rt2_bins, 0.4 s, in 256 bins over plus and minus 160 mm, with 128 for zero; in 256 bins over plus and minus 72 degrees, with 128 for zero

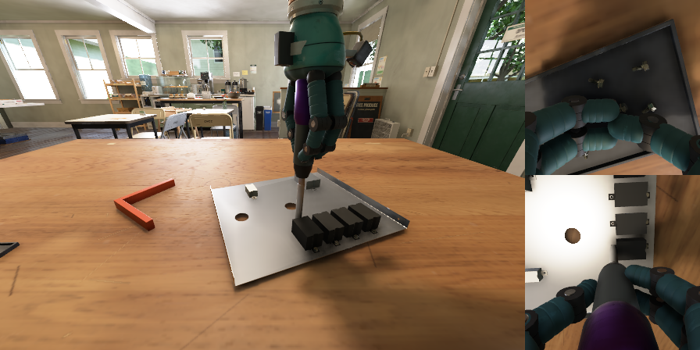R 460 -61 155, 0 -2 -100, -94 -35 0, 20, tips 0 -18 145, 12 18 146, -12 19 147. L 377 479 6, 0 0 -100, 37 93 -1, 0, tips 0 6 128, 12 -4 130, -12 -3 130. Base. Head 0 24. Camera 194 0 229, 91 0 -41, 0 -100 0

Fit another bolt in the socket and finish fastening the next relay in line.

0 128 128 128 128 128 128 246 128 128 128 128 128 128 128 128 128 127 128 140 128 128 128 255 128 128 128 128 128 128 128 129 128 128 128 128 128 128
